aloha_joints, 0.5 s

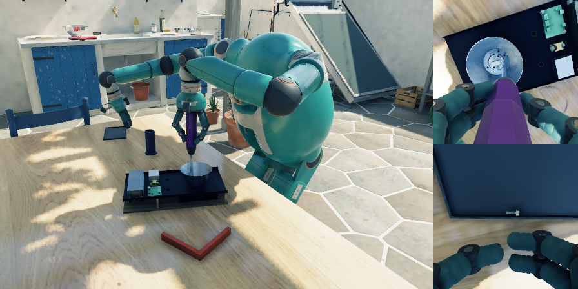R joints 57 70 -36 74 86 -101 117, 460 -446 31, -29 10 -95, -26 -97 -3, 3, tips 0 -11 130, 12 10 131, -12 10 131. L joints 93 60 -56 115 -89 100 35, 443 144 186, 3 2 -100, 76 -65 1, 23, tips 0 20 145, 12 -20 146, -12 -19 146. Torso joints 429. Base. Camera 892 1031 590, -48 -78 -39, -86 52 1
[1.627, 1.039, -0.981, 2.011, -1.558, 1.752, 0.610, 0.18, 0.000, 0.020, 0.145, 0.012, -0.020, 0.146, -0.012, -0.019, 0.146, 0.991, 1.225, -0.623, 1.292, 1.494, -1.763, 2.049, 0.03, 0.000, -0.011, 0.130, 0.012, 0.010, 0.131, -0.012, 0.010, 0.131, 0.429, 0.000, 0.000, 0.000]

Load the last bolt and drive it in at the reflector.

[1.629, 1.039, -0.980, 2.011, -1.556, 1.754, 0.610, 0.06, 0.000, 0.006, 0.140, 0.012, -0.008, 0.142, -0.012, -0.009, 0.143, 0.986, 1.217, -0.622, 1.283, 1.490, -1.760, 2.128, 0.03, 0.000, -0.010, 0.130, 0.012, 0.010, 0.130, -0.012, 0.009, 0.131, 0.429, 0.000, 0.000, 0.000]
